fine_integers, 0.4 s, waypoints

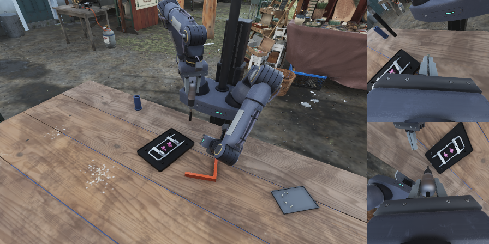R 423 -3 1049, -1 0 -100, 68 -73 0, 34. L 448 102 831, -66 -58 -48, -41 81 -41, 2. Base. Camera 1104 316 1474, -69 -36 -63, -48 88 2
42274,-340,104858,29220,11501,-115,3446,44765,10152,83122,2391,-21403,7262,165,0,0,0

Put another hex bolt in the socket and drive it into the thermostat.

42288,-371,104943,29222,11503,-117,0,43625,2116,83789,6054,-18086,5480,31,2,19,1
